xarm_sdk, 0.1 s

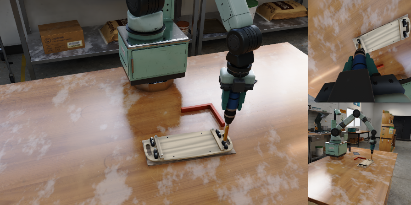R 492 111 946, 0 -1 -100, -33 -94 1, 36. Camera 1178 -361 1541, -77 24 -59, 30 95 0
arm.set_servo_cartesian([491.6, 111.3, 946.4, 179.7, -0.2, -19.5])
arm.set_gripper_position(330)

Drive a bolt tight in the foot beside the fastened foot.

arm.set_gripper_position(242)
